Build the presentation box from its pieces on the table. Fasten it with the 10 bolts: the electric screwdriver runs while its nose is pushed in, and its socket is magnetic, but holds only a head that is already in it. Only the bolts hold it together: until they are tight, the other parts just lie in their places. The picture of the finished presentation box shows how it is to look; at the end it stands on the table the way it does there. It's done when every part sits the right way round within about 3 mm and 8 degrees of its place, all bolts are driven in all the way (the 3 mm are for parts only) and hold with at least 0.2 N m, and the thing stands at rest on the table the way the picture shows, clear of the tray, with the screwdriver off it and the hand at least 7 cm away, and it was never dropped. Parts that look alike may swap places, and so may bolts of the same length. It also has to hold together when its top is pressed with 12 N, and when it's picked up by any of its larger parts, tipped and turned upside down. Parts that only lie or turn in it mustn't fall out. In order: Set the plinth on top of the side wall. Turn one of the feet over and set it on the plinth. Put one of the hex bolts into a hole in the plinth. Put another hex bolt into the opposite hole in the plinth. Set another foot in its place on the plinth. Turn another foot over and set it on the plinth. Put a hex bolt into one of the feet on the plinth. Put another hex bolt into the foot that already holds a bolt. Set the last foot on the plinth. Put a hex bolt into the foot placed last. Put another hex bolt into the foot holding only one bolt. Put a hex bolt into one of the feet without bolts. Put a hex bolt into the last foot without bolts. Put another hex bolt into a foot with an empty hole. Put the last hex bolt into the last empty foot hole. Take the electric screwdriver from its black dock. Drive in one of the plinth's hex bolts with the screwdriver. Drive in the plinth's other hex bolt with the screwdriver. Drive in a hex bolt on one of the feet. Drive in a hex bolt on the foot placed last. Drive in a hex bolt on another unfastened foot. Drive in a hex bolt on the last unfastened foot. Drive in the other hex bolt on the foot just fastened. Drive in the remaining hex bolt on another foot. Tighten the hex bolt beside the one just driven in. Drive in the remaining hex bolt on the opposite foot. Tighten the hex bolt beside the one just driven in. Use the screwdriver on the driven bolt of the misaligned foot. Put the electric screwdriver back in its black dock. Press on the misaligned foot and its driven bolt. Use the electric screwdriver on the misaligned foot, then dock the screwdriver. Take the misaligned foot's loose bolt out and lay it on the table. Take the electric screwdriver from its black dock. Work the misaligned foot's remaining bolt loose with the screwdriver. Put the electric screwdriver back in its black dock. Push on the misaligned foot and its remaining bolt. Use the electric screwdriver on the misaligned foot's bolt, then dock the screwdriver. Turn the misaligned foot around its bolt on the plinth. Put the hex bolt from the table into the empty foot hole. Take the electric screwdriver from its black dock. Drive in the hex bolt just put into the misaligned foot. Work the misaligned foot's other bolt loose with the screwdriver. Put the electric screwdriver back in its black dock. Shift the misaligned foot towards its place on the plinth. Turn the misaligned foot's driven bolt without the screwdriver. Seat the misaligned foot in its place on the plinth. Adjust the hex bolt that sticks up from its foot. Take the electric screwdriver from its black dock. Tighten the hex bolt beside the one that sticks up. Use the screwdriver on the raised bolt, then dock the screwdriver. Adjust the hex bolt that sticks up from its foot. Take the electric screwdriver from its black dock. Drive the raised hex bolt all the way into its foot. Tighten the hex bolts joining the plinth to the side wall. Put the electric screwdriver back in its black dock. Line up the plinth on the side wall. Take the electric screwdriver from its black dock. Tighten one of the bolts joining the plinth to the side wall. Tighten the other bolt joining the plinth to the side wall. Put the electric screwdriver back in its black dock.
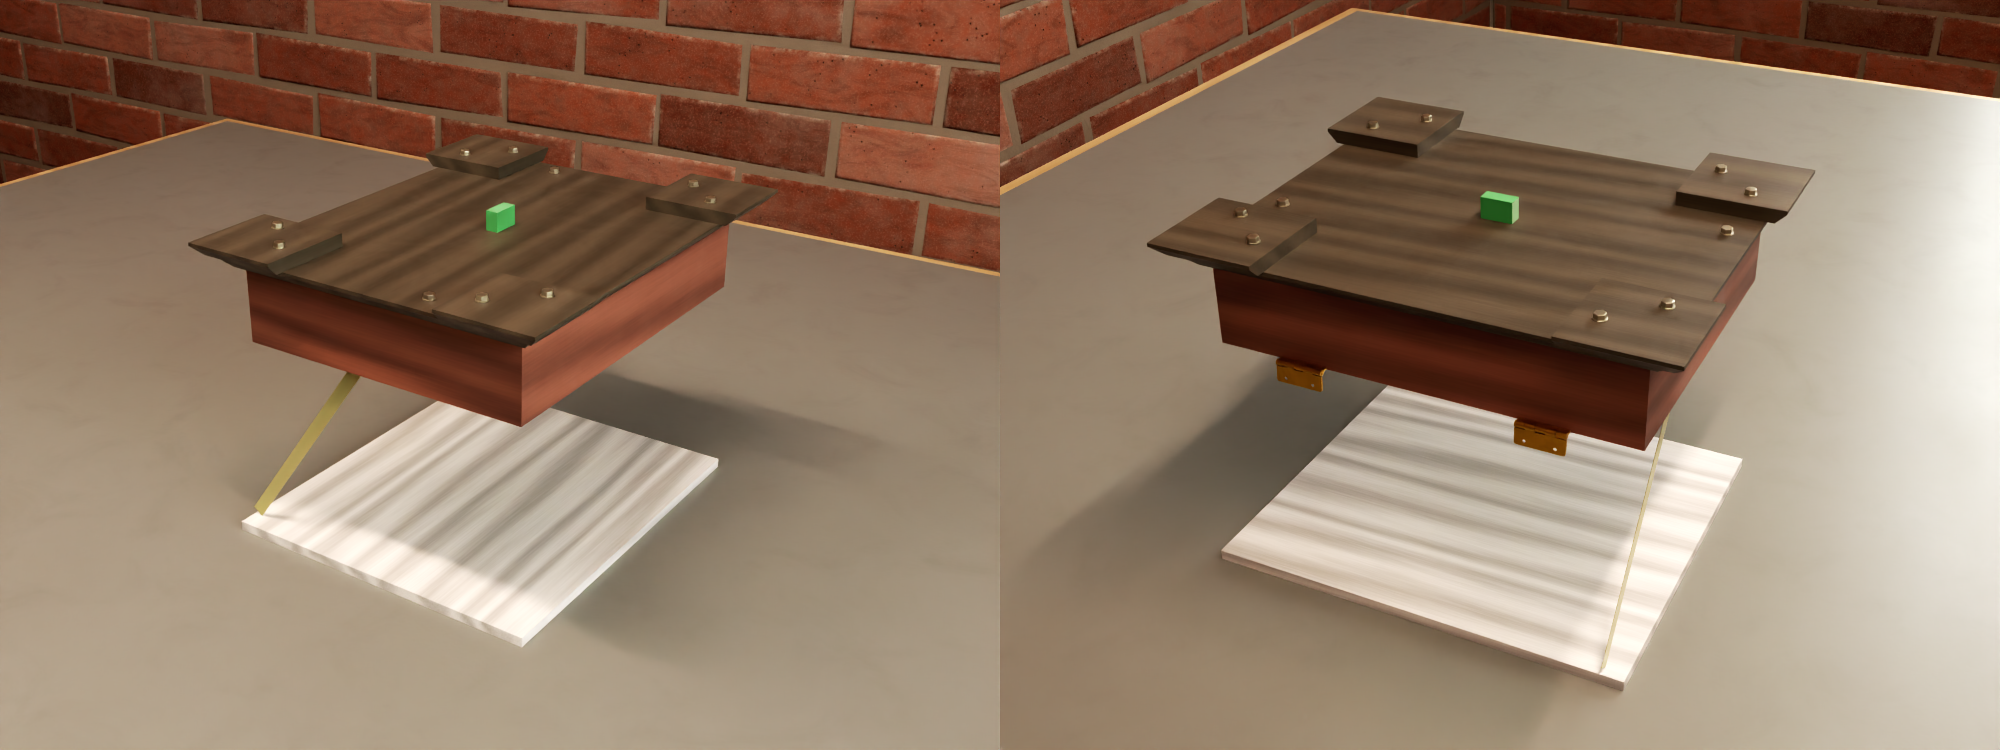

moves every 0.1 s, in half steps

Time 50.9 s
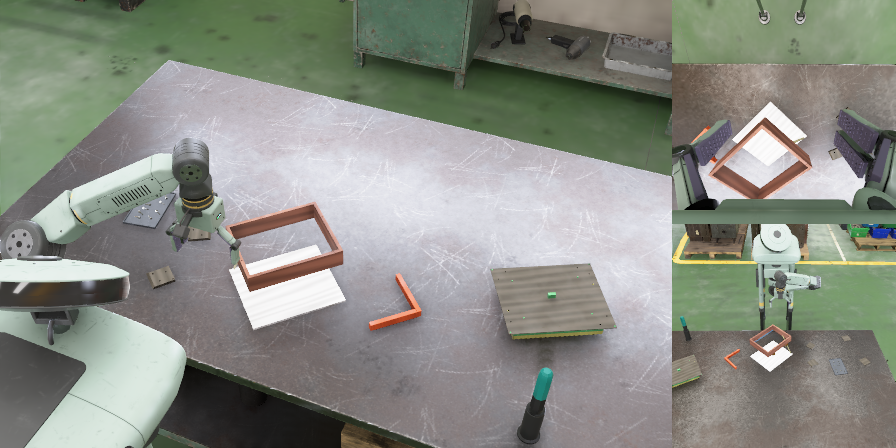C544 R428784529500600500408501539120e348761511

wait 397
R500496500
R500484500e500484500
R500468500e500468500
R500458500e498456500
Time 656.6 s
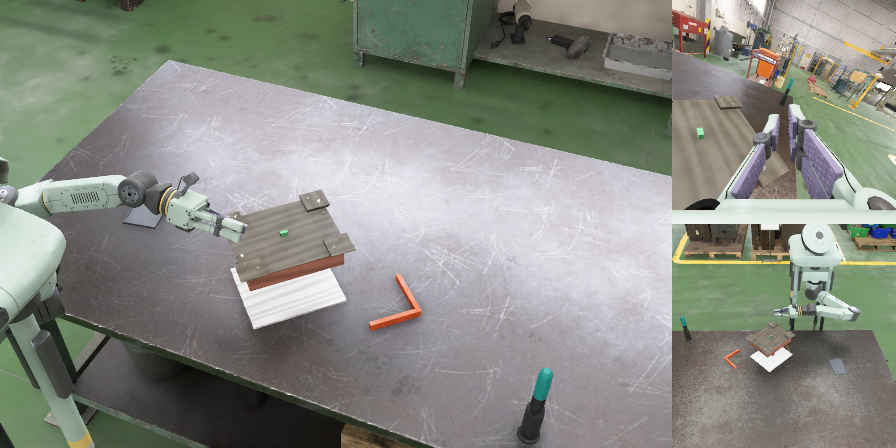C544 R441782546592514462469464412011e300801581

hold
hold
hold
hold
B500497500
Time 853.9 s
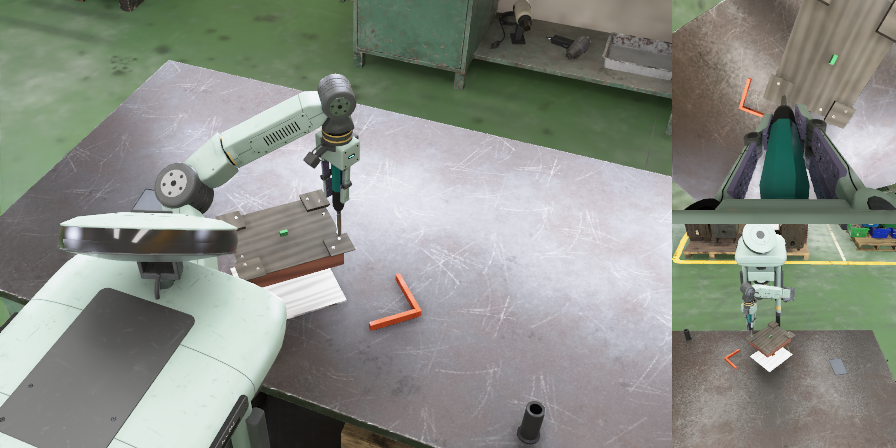C544 R496772565501600500427500568027e419751541

R500494498500400500500
R499496496500390500500
R499498494500390500500
R499498494500386500500
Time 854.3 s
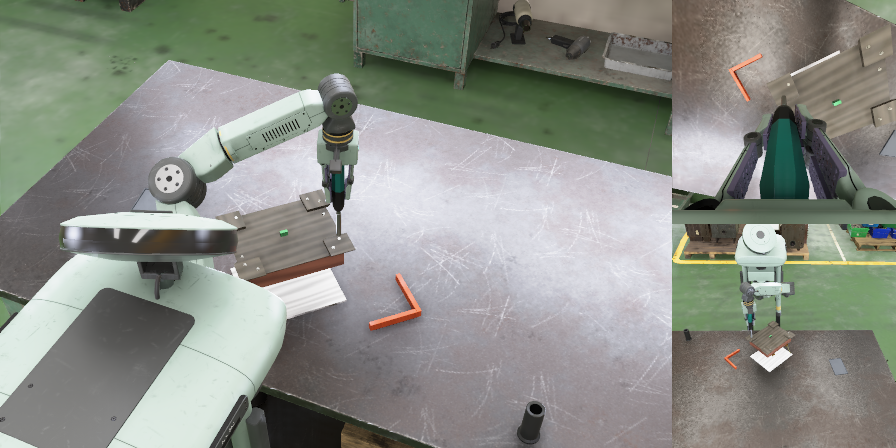C544 R496772564499600500400499497027e417744536

R499498494500390500500e496482489
R499498494500390500500e498500498
R499498492500388500500e498502500
R499498492500388500500e498504502
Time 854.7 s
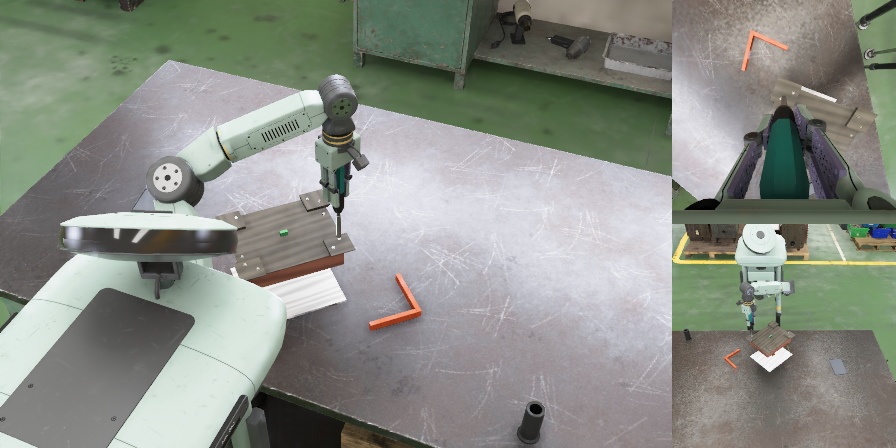C544 R496772562499600500432499426027e416742535

R499496492500388500500
R499498492500390500500e498498498
R498498490500388502500e497498496
R498500490500388500500e498504500
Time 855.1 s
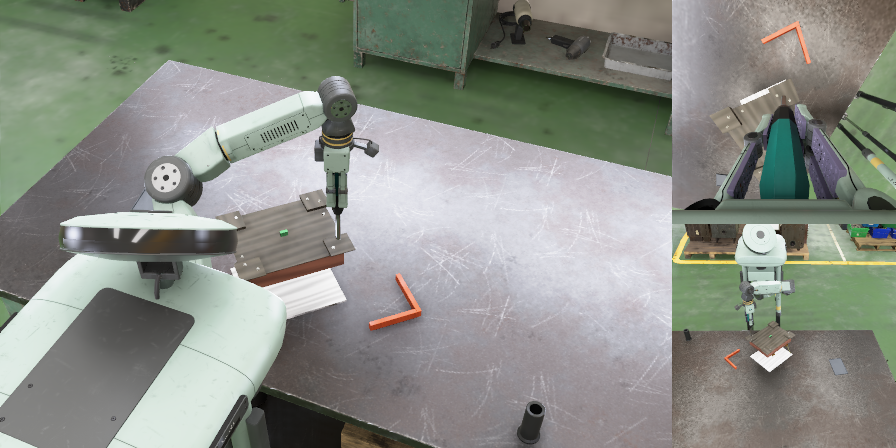C544 R496772561499600499504499400027e416741534

R498498490500388500500e496502501
R498496490500386500500e496498499
R499496492500388502500e498500500
R499498492500386502500e497498496
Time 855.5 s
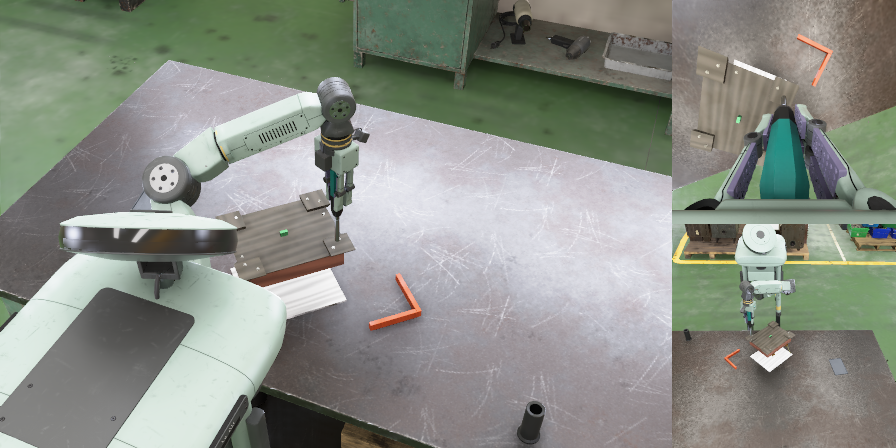C544 R496772559499600498574500433027e415741534

R501498492500386500500e496500499
R501496492500386500500e496506503
R499496494500388500500e498502500
R499498496500390502500e498500498
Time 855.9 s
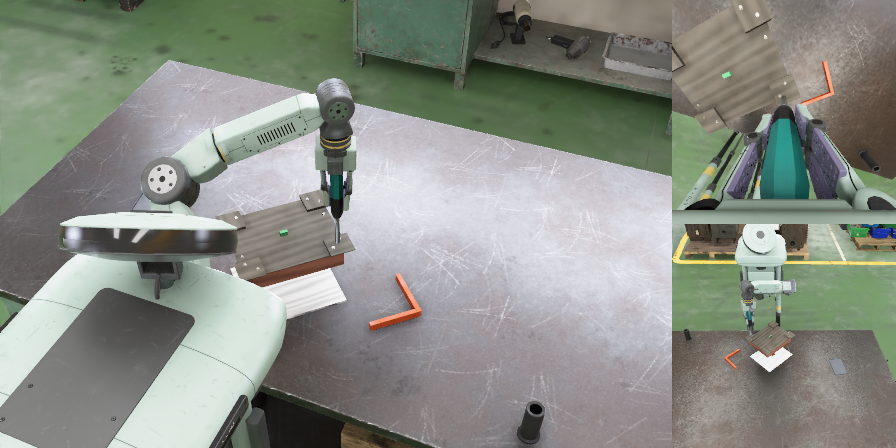C544 R496772558500600498600500507027e414742534

R499498496500388502500e498500498
R499498496500386502500e497496496
R500498498500386502500e498500498
R500498498502394500500e497490492
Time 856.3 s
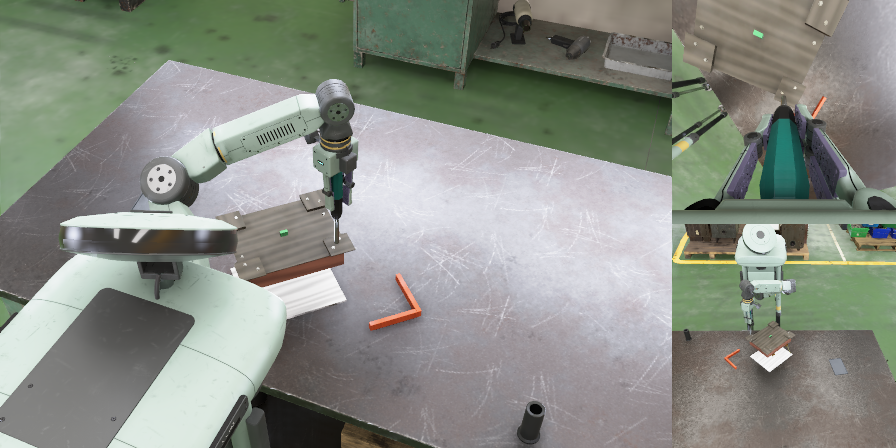C544 R495771557500600498564501576027e414741534

R500498498502402500500e494490491
R500498498500424500500e497496496
R500498498500448500500
R500498500500474502500
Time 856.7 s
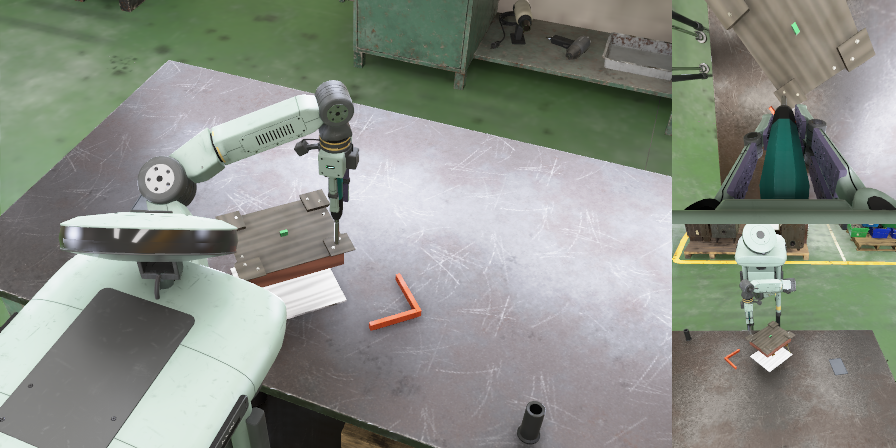C544 R495772557500600499522501598027e413740533

Re502500500
hold
hold
hold
hold
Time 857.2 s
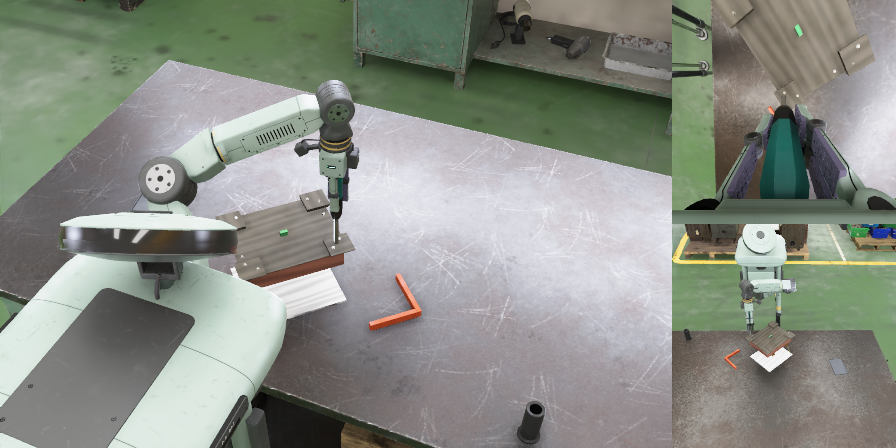C544 R495771557500600499520501598027e414740533

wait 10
R498502500500500498500
R494504501
R490506502
R488508502
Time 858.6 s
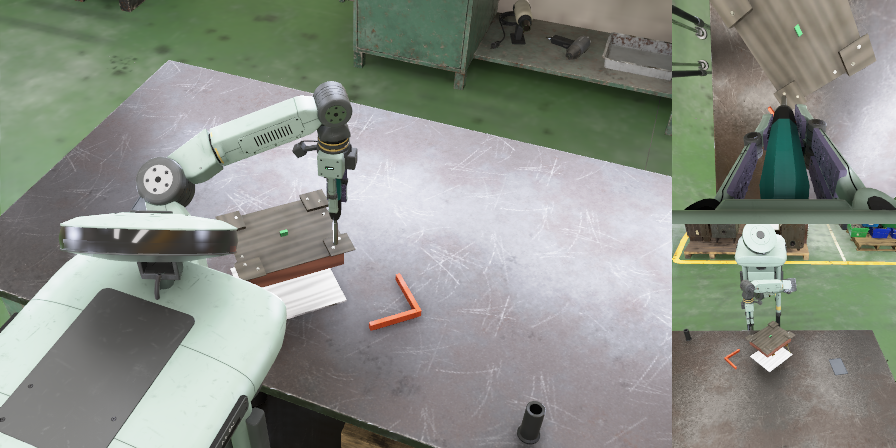C544 R494772557501600499520501598027e412741533

R490510502
R494508501502500498500
R498508500
R500506500500500500500
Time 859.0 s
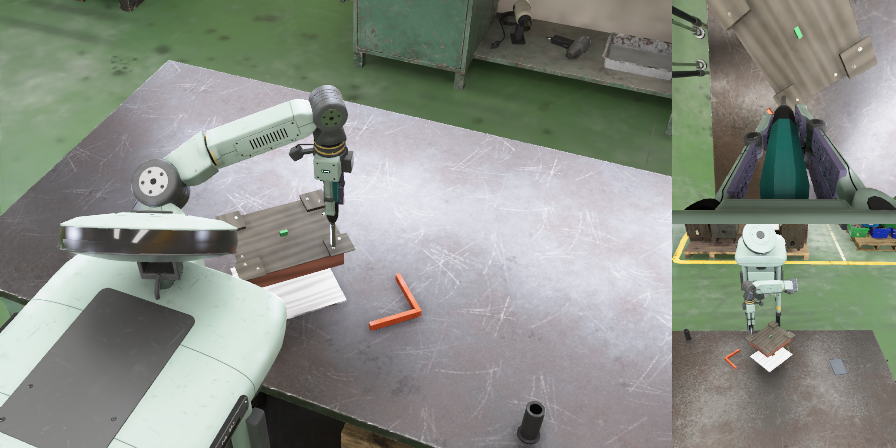C544 R493775558502600500520500598027e410742533

R500506500
hold
R500502500
hold
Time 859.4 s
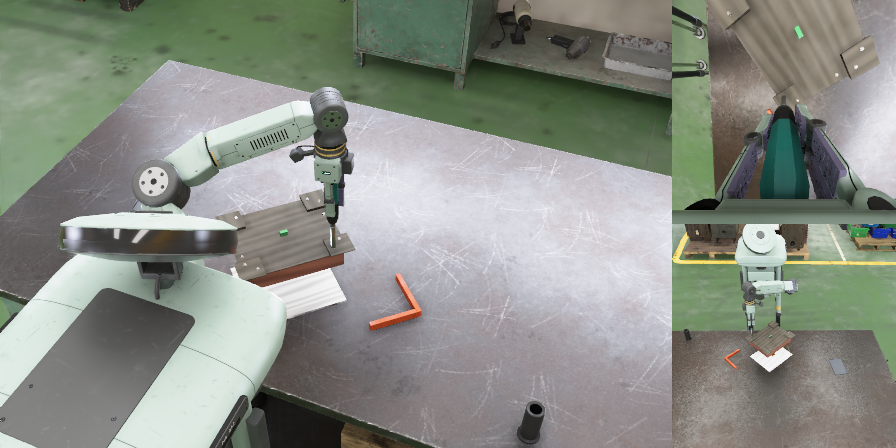C544 R493776558501600500520500598027e410742533

hold
hold
hold
hold
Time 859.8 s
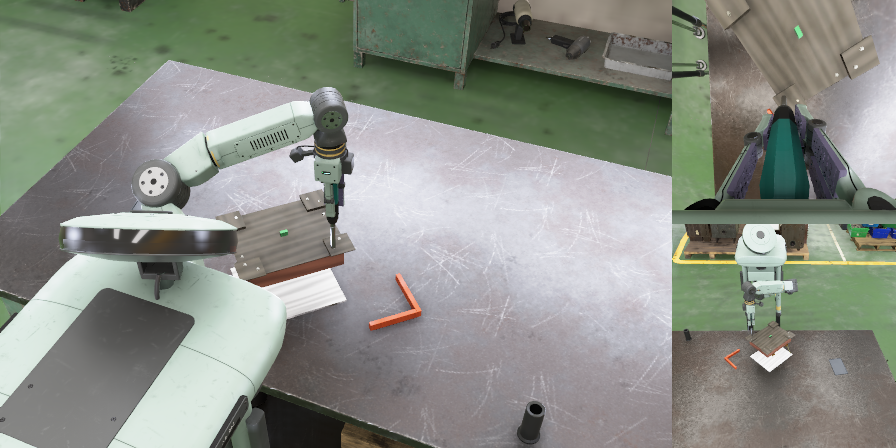C544 R493776558501600500520500598027e410742533

R500500500500504500500
R500502500500540500500
R500502500500582500500
R500502500500606500500
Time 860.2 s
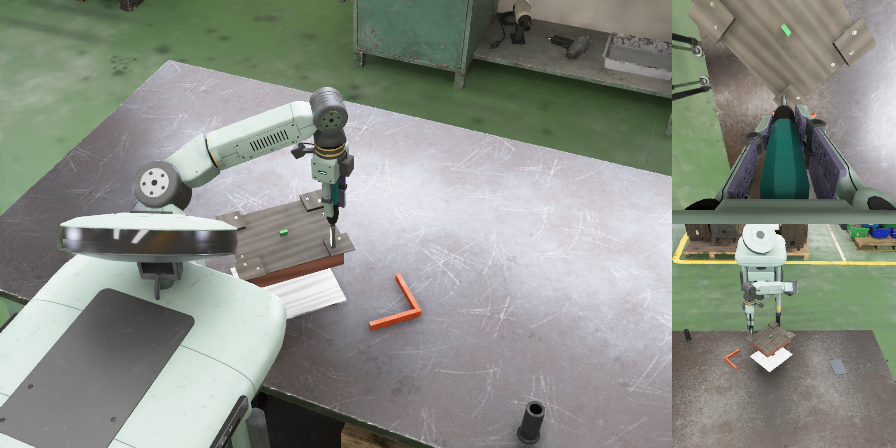C544 R493776558501600499546500589027e410745535

R500502498500610500500e511548531
R500500498500612500500e510534523
R498498498500614500500e506516511
R498498500498612500500e500496498
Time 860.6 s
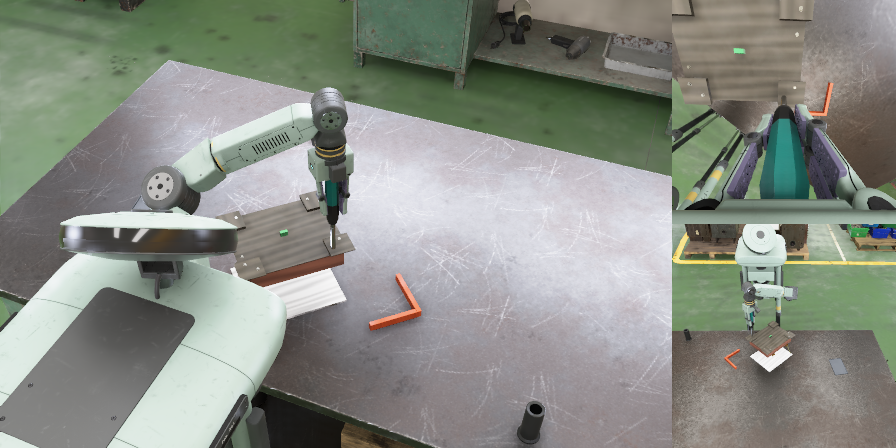C544 R493776557501600499595499530027e412752539

R498498500498614500500
R498498502498612502500e504498499
R500498502500612502500e504498499
R500498500500610500500e501492496
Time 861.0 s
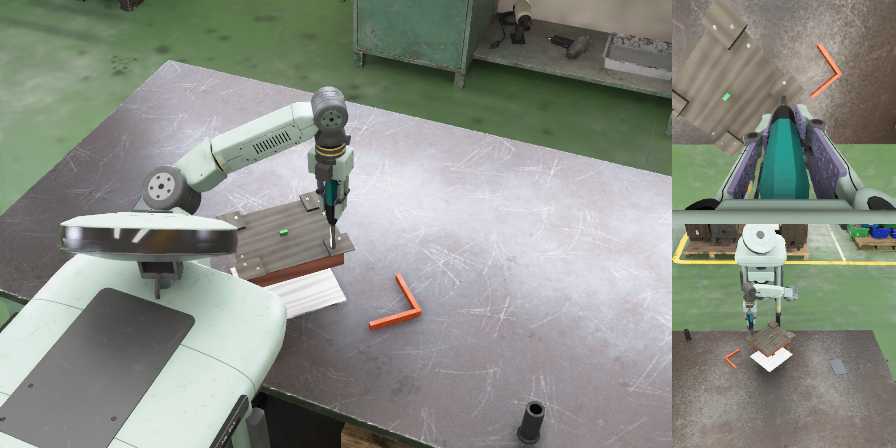C544 R493776558500600498588499453027e412752539

R500498500500614500500e502492498
R500498500500612502500e502494500
R500498498500612502500e502500502
R500498500500614502500e502502502
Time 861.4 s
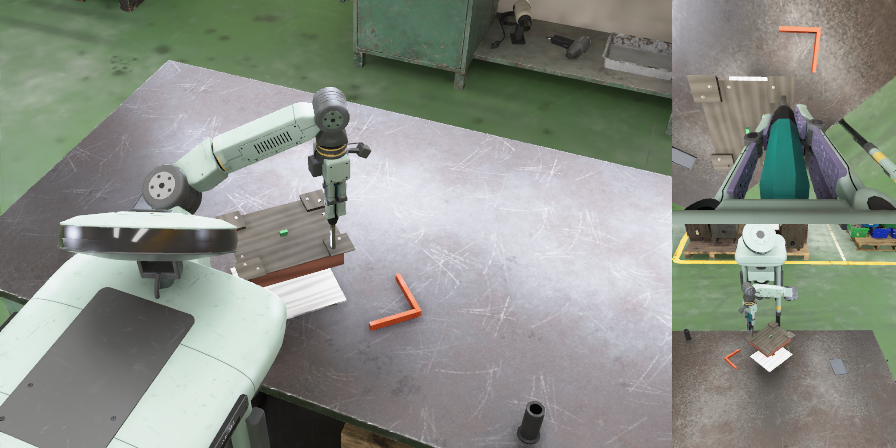C544 R493776557499600499528499404027e413751539

R498498500500614500500e499494496
R498498500500612500500e502502500
R500498500500614502500e500498498
R500498500500616502500e504500501
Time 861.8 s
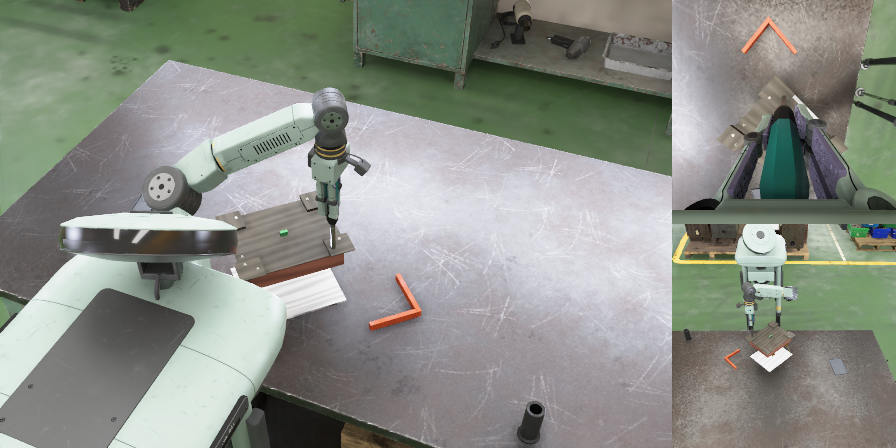C544 R493776557500600500459500409027e413752539

R500498500500614502500e499492496
R500498500500614500500e500502500
R500496500500614502500e500498498
R500496500502614502500e498496498
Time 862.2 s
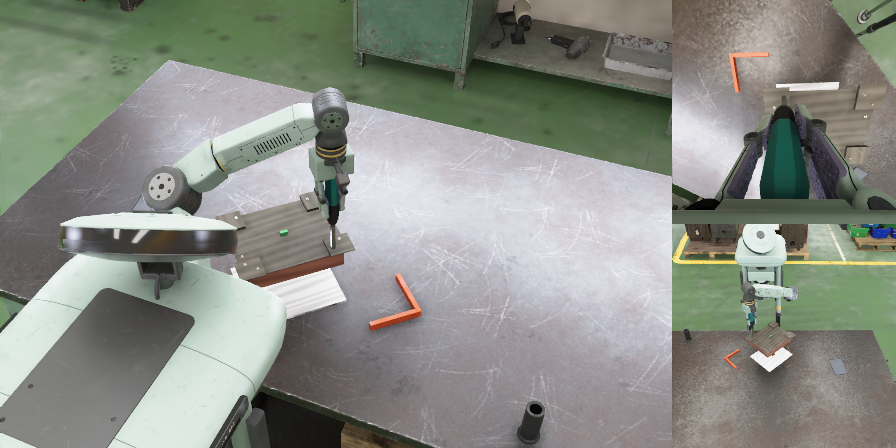C544 R493776558500600500403500477027e413752539

R500498498502612500500e498498498
R500496500500614500500e498500500
R500496500500612500500e500502500
R500496500500616500500
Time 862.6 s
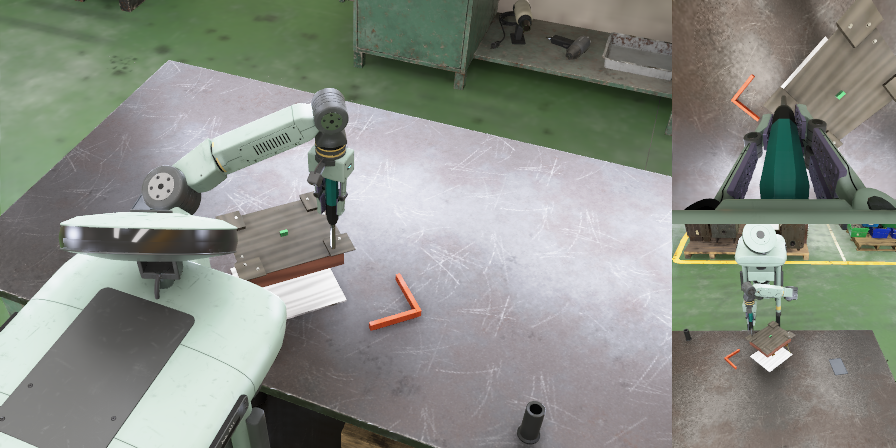C544 R493776558501600500416501554027e412752539

R500496498502610500500e506520511
R500498500500574500500
R500498500500532500500e498498498
hold
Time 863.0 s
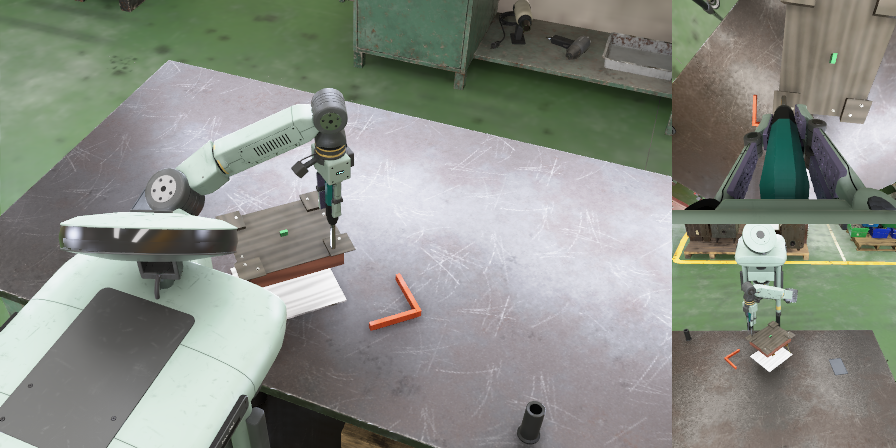C544 R493776558501600500455500589027e413755541

hold
hold
R500504500
R500512500
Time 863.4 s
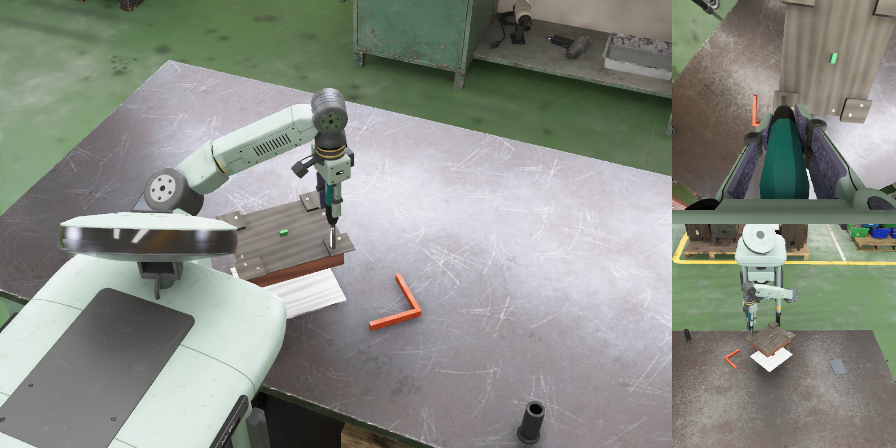C544 R493776558501600500455500589027e413754541

R500508500
R500496500
R500492500
R500498500
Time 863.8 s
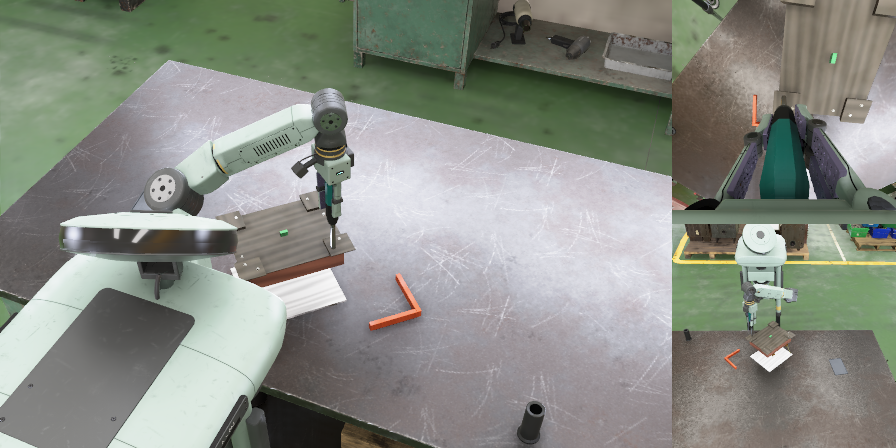C544 R493776558501600500455500589027e413754541

hold
hold
R500506500
R500514500
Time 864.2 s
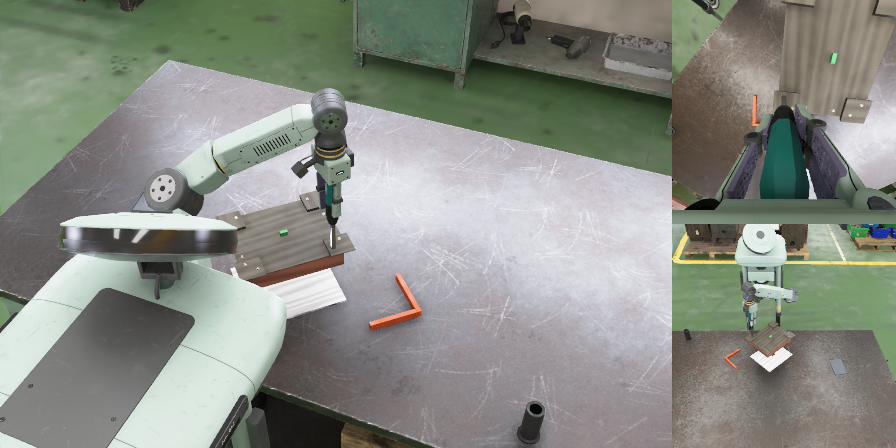C544 R493776558501600500455500589027e413754541

R500508500
R500494500
R500490500
R500498500
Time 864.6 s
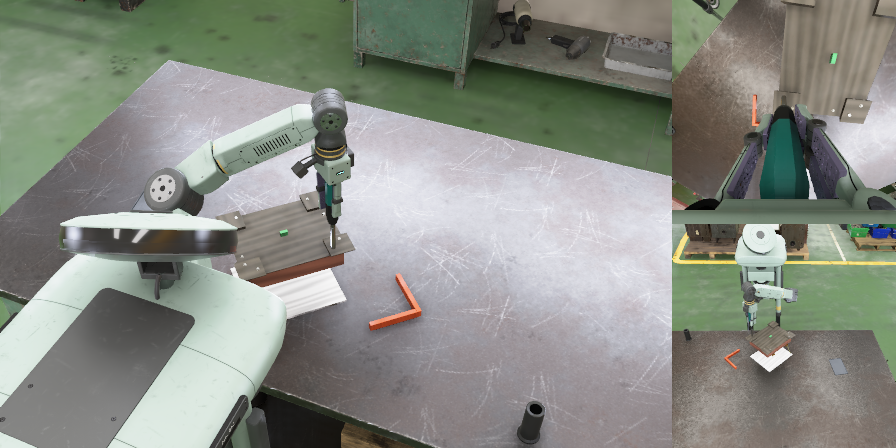C544 R493776558501600500454500589027e413754541

hold
hold
R498506500
R500516500500502500500
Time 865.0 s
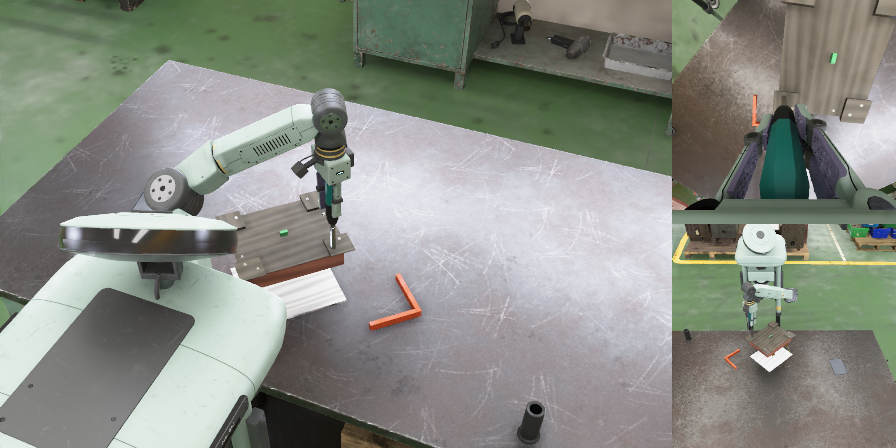C544 R493776558501600500455500589027e413755541

R500510500
R500494500
R500490500
R500498500
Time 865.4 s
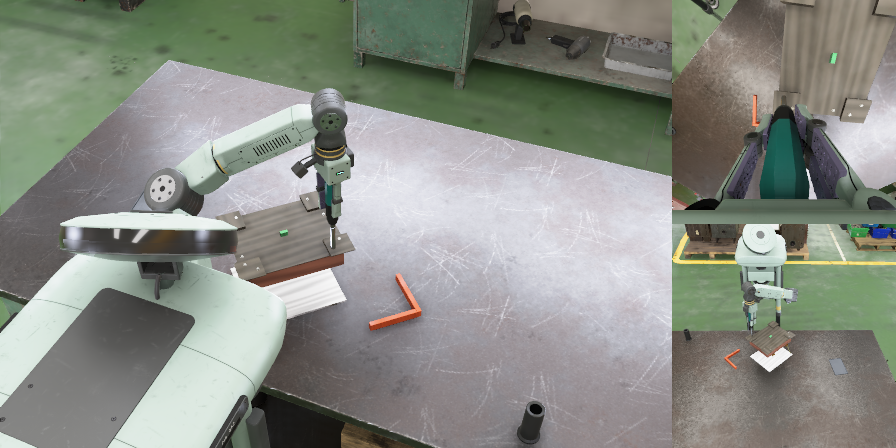C544 R493776558501600500455500589027e413755541

hold
hold
R500506500
R500518500
